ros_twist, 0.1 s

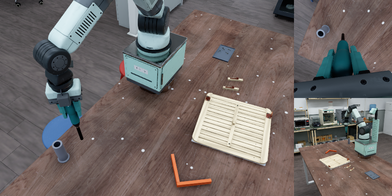R 4 -542 292, 0 0 -100, 73 69 0, 34. Camera 485 -836 903, -37 57 -73, 84 54 0

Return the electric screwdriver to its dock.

twist: {linear: {x: -0.190, y: -0.130, z: -0.022}, angular: {x: 0.00, y: 0.00, z: 0.00}}
gripper: {position: 0.000}
